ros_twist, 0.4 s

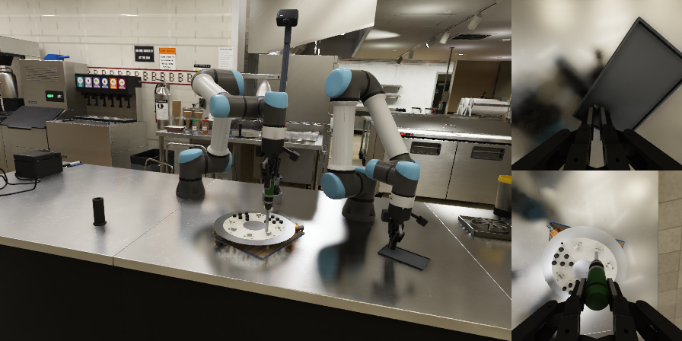R 470 62 239, 1 -1 -100, 98 -20 1, 30. L 367 510 28, 0 -3 -100, 100 5 0, 8. Camera 1476 230 532, -95 -21 -25, -23 97 5

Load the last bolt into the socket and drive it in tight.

right_twist: {linear: {x: 0.000, y: 0.004, z: 0.000}, angular: {x: 0.00, y: 0.00, z: 0.00}}
right_gripper: {position: 0.000}
left_twist: {linear: {x: 0.000, y: 0.000, z: 0.000}, angular: {x: 0.00, y: 0.00, z: 0.00}}
left_gripper: {position: 0.008}
